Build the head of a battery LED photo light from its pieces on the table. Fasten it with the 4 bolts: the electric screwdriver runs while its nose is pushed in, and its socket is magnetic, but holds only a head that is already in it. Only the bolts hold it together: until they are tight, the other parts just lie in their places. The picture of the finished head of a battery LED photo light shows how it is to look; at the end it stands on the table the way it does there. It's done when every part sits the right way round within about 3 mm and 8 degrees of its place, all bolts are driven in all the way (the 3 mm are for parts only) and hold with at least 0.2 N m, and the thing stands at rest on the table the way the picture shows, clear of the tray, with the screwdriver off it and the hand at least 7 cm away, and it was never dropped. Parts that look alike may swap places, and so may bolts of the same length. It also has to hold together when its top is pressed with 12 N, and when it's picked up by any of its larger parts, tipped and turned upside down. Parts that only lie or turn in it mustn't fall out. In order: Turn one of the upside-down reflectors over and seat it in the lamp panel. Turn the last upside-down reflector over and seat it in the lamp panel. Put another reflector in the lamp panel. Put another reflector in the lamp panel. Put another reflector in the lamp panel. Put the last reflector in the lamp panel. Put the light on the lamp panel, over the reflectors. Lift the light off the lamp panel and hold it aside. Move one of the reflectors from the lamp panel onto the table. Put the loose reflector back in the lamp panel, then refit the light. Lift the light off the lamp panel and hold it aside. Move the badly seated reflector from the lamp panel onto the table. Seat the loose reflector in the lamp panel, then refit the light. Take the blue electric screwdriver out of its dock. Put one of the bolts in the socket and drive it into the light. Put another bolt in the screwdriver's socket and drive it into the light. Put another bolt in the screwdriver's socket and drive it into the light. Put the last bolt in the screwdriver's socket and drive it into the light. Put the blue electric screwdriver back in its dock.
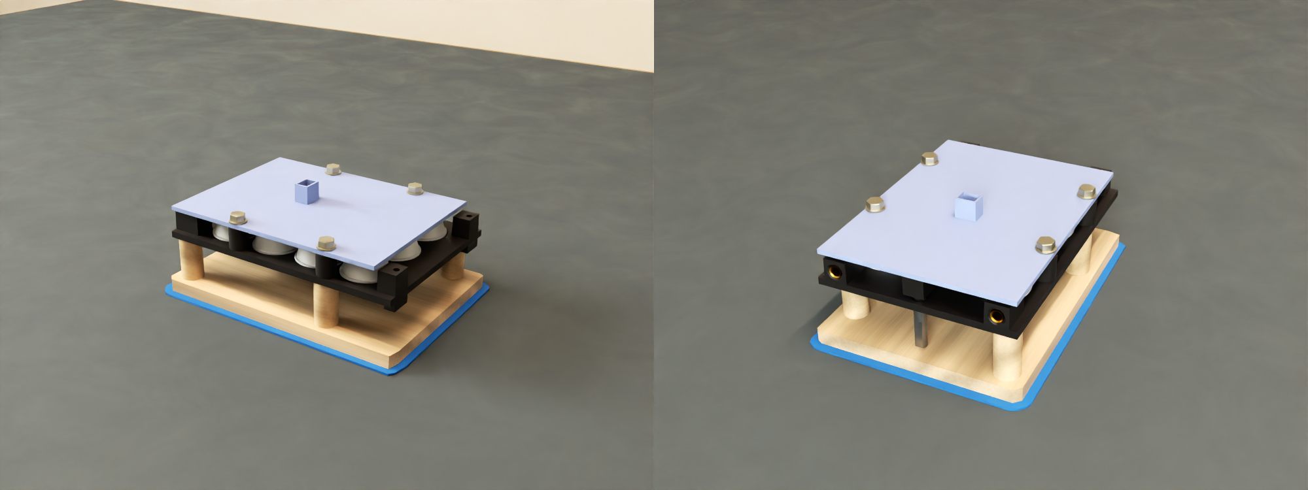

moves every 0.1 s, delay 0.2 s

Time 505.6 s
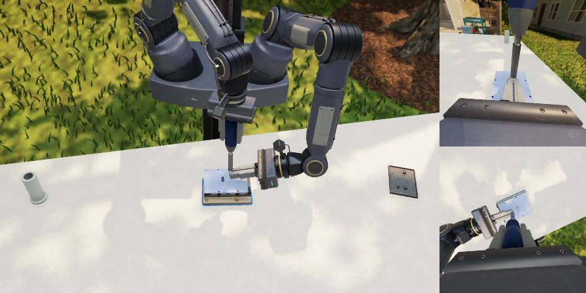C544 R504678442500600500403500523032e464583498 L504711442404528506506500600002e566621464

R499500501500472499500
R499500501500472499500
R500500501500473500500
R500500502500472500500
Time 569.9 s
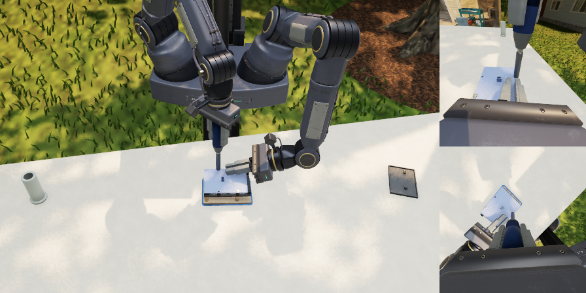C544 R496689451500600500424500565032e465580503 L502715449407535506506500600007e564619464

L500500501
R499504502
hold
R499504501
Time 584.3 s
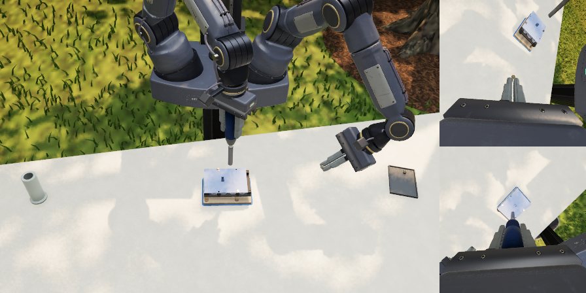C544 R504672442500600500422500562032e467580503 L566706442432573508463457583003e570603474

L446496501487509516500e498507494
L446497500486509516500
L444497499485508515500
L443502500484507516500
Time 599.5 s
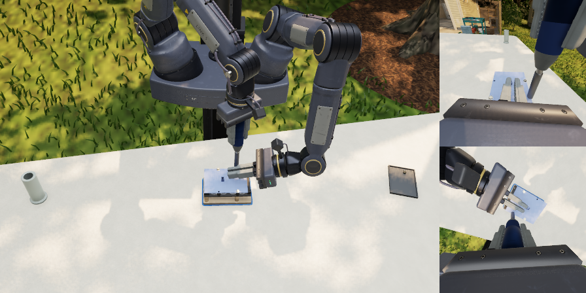C544 R509688452500600500417500445032e463584496 L503711442404528506507500600006e566621464

L501510502500499494500
R499504502 L500507502500500496500
L500503501
hold
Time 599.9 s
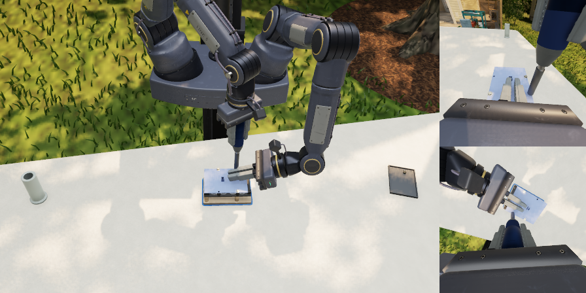C544 R509688452499600501417500445032e463584495 L503715443406534505506500600006e564620464

R500504501
R500505501
hold
hold
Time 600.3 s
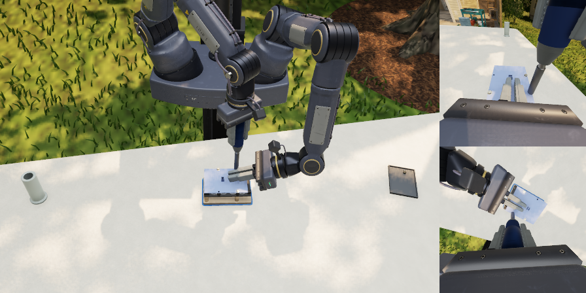C544 R509689452499600501417500445032e463584495 L504715443406535506506500600006e564620463

L499500501
hold
R499504502 L499501501
R499505502
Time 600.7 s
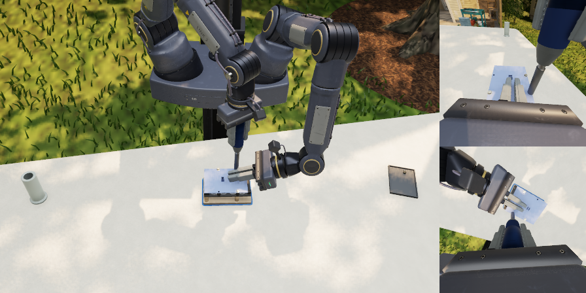C544 R509689452499600501417500445032e463585495 L503715443406535506506500600006e564621463

hold
L500501501
hold
hold
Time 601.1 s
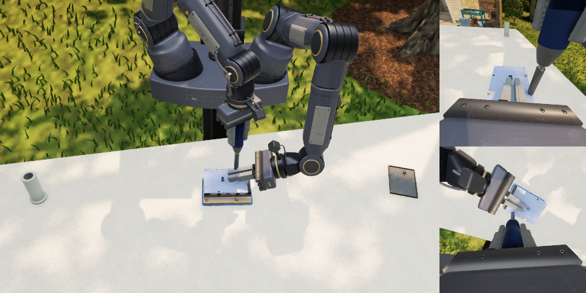C544 R509689452500600500417500445032e463585495 L503715443406534506506500600006e564621463

hold
R500505501
hold
hold
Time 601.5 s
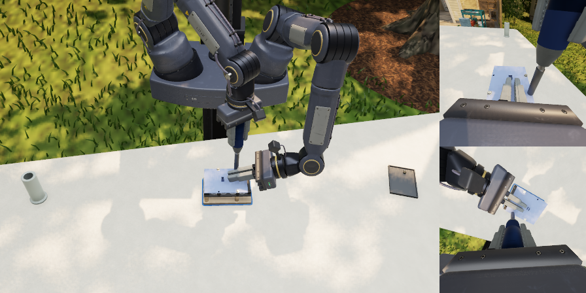C544 R509689452500600500417500445032e463585495 L503715443406534506506500600006e564621463

hold
hold
hold
hold
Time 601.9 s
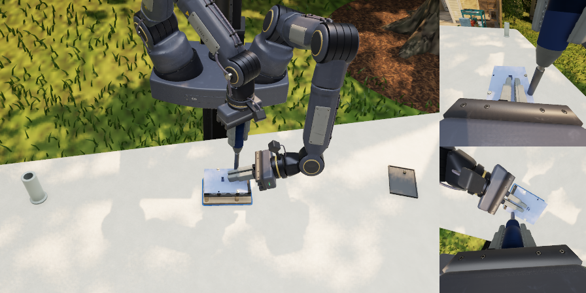C544 R509689452499600501417500444032e464585495 L503715443406534506506500600006e564621463

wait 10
R500499502
R500493502
R500488503
R500482503
R499472502
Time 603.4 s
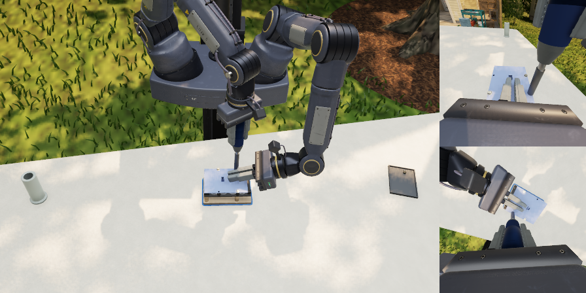C544 R509688452500600500417500445032e463584496 L503715442406534506506500600006e564621463

R498465499500501500500 L500500502
R497466494 L503493501
R495473489500501500500 L508485500
R490486481500502500500 L521477500
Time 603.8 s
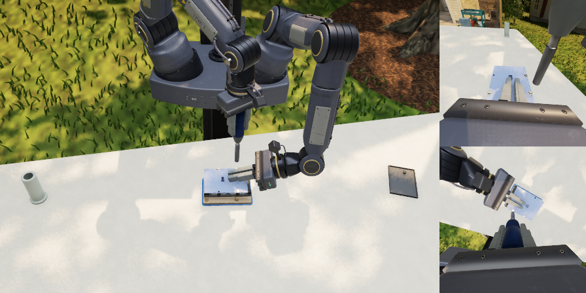C544 R509678452500600501416501445032e460581499 L504715443406534506506500600006e564621463

R487498475 L535475501500500499503e511478513
R488503477 L548481503506498493500
R493503485 L551492506512497487500
R496501493499501500500 L553497509514496484500
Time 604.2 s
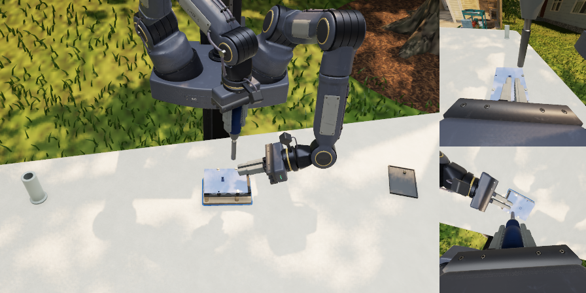C544 R506671444500600501415501447032e458582498 L513707442407536505506500600006e568613468

L554499510514495484500
L555500512514493483500
L554501512514493483500e497490506
L556502511514492483500
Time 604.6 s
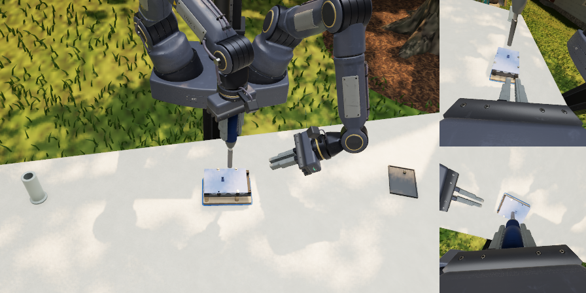C544 R504672440500600501415500448032e458583495 L536705445416553508497480598009e570604474

L555502510513492483500
L557502509512492483500
L558502509512491482500
L556501510511490482500
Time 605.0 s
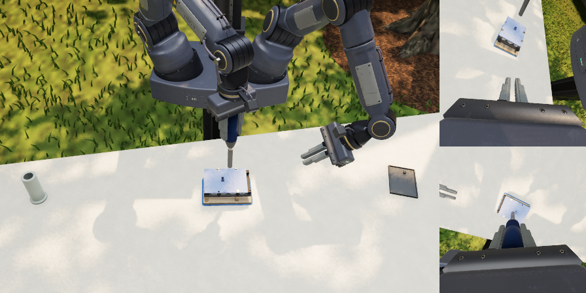C544 R504672440500600501415500447032e458583495 L559706450430570511479464591009e570600476

L556500511510490482500e498504497
L557501511509490482500
L557503510509489482500
L557503511508488482500
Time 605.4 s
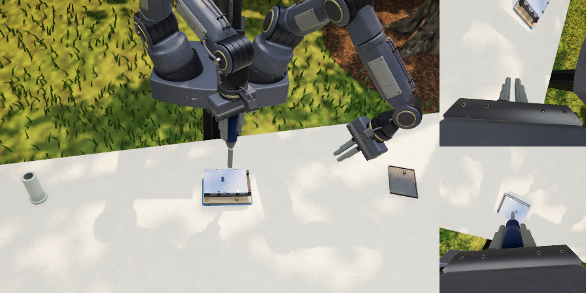C544 R504672440500600501415500447032e458583496 L584706454448584515456458580009e570600476

L555501512507488482500
L556500511506488481500
L557500509505488481500e504517490
L555505508505487480500
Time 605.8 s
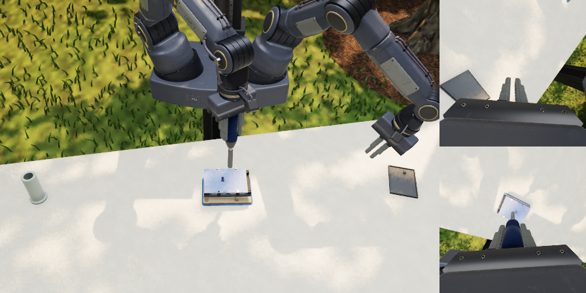C544 R504672440500600500415500447032e458584496 L609707458468593519433464565009e572604474

L550513508504487479500
L538524506503487479500
L525532504502487481500
L511530502501491487500
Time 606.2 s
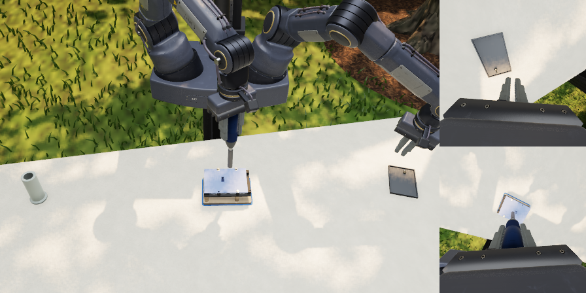C544 R504672440500600500415500447032e458583496 L633710462492597522414482548009e574612470

L504523501500495492500
L500512501500498496500
hold
hold
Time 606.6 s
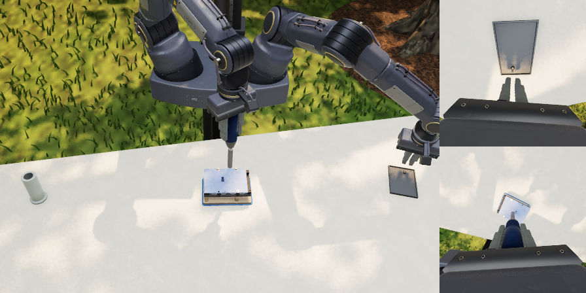C544 R504672440500600501415500447032e458583496 L640722463508597524406499535009e572622465

hold
hold
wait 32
L500493501500501500500
L500484501500502501500
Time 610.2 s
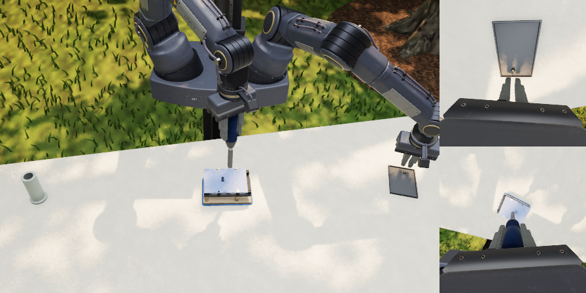C544 R504672440500600501415500447032e458583496 L640723463509597525406500535009e571623464

L500482501500510503500
L500488502501521507500
L499494502501528509500
L499496502501531510500
